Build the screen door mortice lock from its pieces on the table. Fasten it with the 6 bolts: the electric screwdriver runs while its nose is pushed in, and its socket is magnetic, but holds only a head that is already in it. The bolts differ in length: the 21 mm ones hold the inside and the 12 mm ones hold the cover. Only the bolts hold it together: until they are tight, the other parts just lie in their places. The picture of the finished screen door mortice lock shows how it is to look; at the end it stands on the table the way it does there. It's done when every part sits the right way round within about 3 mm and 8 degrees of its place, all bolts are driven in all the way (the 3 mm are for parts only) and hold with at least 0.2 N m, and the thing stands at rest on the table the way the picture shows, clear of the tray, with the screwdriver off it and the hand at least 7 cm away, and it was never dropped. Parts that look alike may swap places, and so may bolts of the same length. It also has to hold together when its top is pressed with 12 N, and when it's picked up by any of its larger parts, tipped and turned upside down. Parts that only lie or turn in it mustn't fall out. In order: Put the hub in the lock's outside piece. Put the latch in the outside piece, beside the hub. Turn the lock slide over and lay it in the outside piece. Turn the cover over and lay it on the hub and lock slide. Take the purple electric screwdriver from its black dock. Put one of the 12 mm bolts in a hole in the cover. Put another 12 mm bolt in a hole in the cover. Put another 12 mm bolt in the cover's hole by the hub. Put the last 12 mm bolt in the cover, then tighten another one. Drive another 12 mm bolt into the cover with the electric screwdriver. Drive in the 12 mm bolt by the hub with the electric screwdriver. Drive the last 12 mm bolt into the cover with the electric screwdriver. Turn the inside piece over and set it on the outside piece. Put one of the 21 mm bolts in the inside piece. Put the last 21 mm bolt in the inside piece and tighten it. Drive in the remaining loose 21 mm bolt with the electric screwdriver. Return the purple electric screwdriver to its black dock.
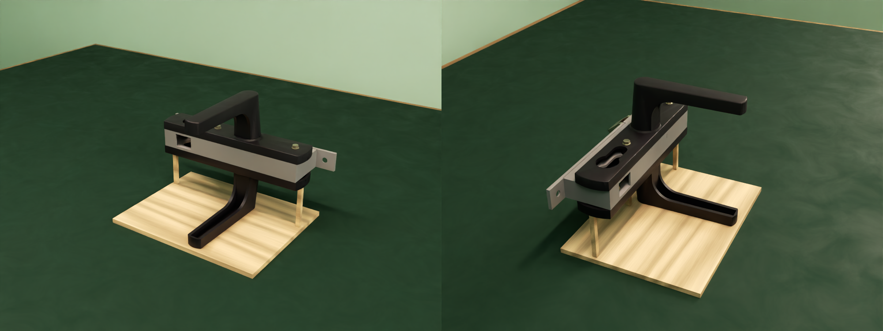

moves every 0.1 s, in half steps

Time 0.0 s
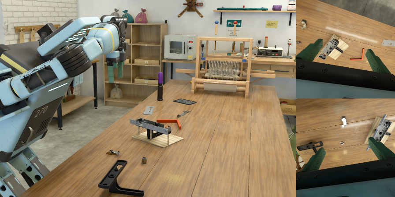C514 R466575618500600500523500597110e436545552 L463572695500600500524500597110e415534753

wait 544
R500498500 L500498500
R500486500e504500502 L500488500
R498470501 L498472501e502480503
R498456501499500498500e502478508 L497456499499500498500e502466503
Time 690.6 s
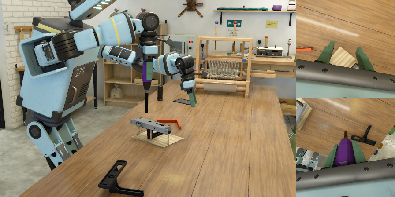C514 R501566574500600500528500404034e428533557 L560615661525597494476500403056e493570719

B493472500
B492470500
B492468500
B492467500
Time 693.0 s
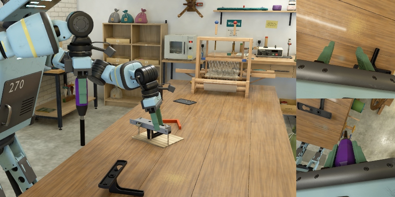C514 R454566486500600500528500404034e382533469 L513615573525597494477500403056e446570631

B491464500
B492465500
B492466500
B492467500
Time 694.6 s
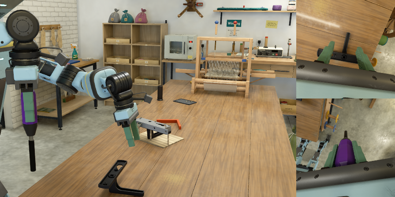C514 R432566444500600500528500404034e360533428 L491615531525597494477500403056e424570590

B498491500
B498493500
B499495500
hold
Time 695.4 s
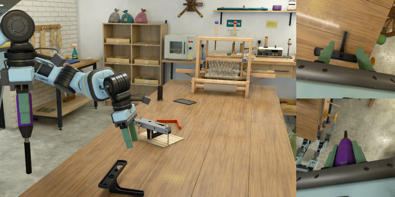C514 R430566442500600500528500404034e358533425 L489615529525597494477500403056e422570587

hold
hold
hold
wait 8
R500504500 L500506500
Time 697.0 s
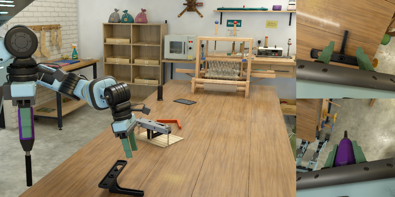C514 R431576441499600500528500404034e361544423 L489625529524597495477501403056e425577590

R499552503500500500500e517588490 L500554500e530568524
R498556501e515592491 L500556500e531570521
R497556499e513586490 L502554499e532570518
R498554501e508572490 L502554499e531568517
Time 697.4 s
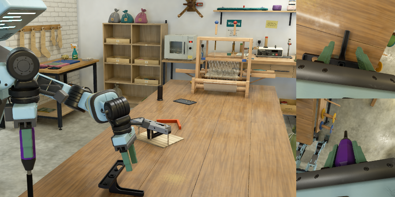C514 R430588442499600500528501404034e364563421 L489638529524597494476500403056e429591593

R498546501e504556491 L502546499500500500500e531560517
R500536500499500498500e502542492 L502536499e530548515
R500526500 L502526499e529534513
R498512501 L501512497500500500500e522520510
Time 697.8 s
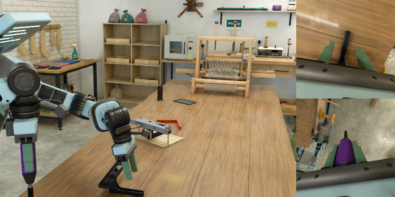C514 R430596442499600500528500404034e364574420 L489646529524597494476500403056e433600596

R498500501 L502500499
hold
R501496502
R501502502500500500500
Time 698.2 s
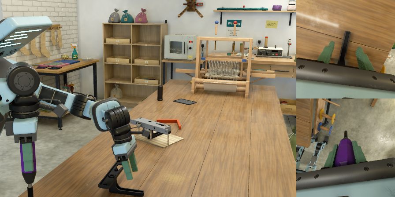C514 R430596442500600500528500404034e365574420 L489645529525597494477500403056e434601596

hold
hold
hold
hold
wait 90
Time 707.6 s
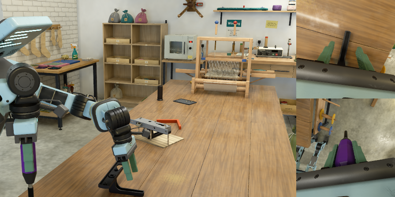C514 R430596442500600500528500404034e365575420 L489645529524597494477500403056e434601596

L500500500500500500476
L500506500
L502516499501500497500
L502528499
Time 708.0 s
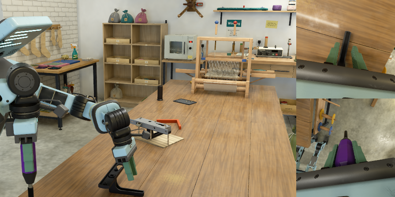C514 R430596442500600500528500404034e365575420 L489648528525597494476501403032e434602596

L503536498499500498500
L505544497499500498500
L508548498499500498500
L507542496499500498500
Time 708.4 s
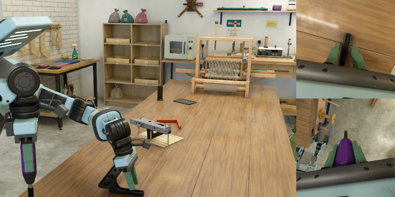C514 R430596442500600500528500404034e365575420 L491657528526596494477500403032e432605595

L505532497
L503520498
L504512500
hold
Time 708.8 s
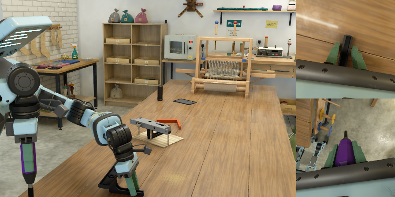C514 R430596442500600500528500404034e365575420 L492661527527596494477500403032e431607593

hold
hold
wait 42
L500498500499500498469
hold
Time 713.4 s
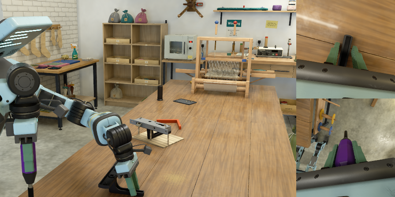C514 R430596442500600500528500404034e365575420 L492661527527596493477500403032e431607593

L500500500500500500500
hold
hold
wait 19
L498494501501500502500
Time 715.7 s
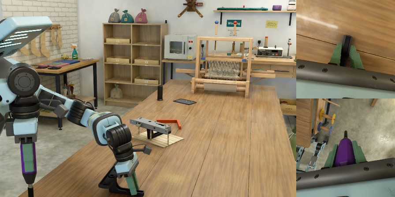C514 R430596442500600500528500404034e365575420 L492661527527596493477500403021e431607593

L498486501500500504500
L496474500502500511500
L494464501504500514500
L491450501505500516500
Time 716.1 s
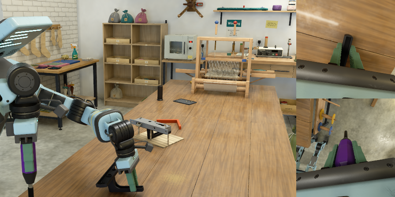C514 R430596442500600500528500404034e365575420 L491657528521598495477500403021e432604591

L488442503506500518500
L483440503505500520500
L477442504505502520500
L474442506505500516500
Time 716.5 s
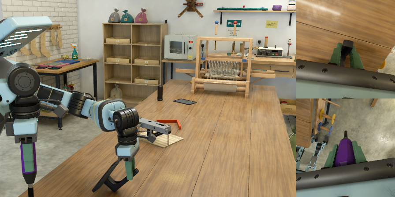C514 R430596442500600500528500404034e365575420 L487645528507600498476500403021e432596587

L471446506504500511500
L469450507502502508500
L466452509501504506500
L469458507500512504500
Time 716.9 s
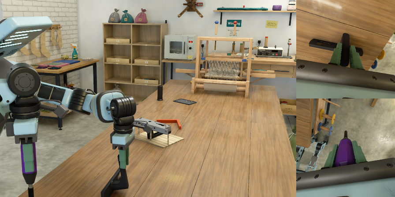C514 R431596442500600500528500404034e365575420 L481635530501600500475500403021e434593591

L474466504501522502500
L480474502501534502500
L485484498501544502500
L489490497500550500500
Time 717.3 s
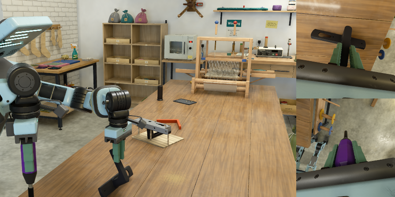C514 R431596442500600500528500404034e365575420 L477631530500600500457500410021e435592593

L491494496500554500500
L493494497500554500500
L492494495500554500500
L491494496500554500500
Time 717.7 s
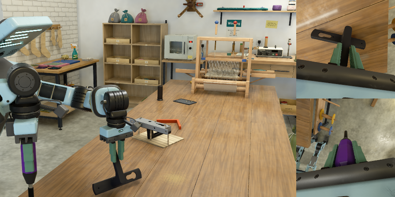C514 R431596442500600500528500404034e365575420 L475631529500600500422500438021e435591594

L491494496500554500500
L493494497500554500500
L492494495500556500500
L491494496500556500500
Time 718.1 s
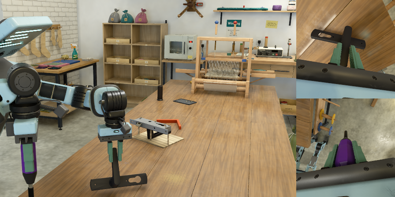C514 R431596442500600500528500404034e365575420 L473631528500600500403500475021e435591594

L491496496500554500500e499504498
L493496497500550500500
L493496497500544500500
L496492498500530500500
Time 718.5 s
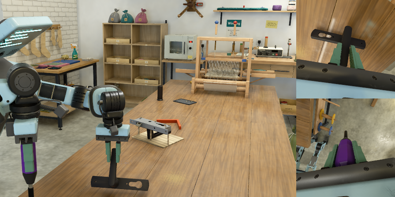C514 R431596442500600500528500404034e365575420 L472631527500600499401500512021e435591594

L497494499502518499500
L497494499502510499500
L496496500500508500500
hold
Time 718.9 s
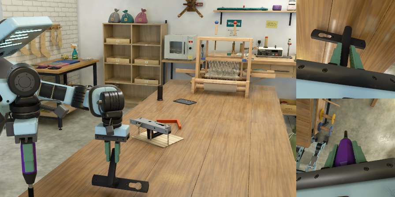C514 R431596442500600500528500404034e365575420 L471631527500600500403500523021e435591594

hold
L500494500
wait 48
L498498501
L499502503
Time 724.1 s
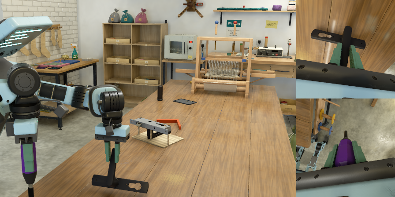C514 R431596442500600500528500404034e365575420 L471631527500600500403500523021e435591594

L501508506496500500500
L503508510489500502500
L505508520481500504500
L506508529474500506500
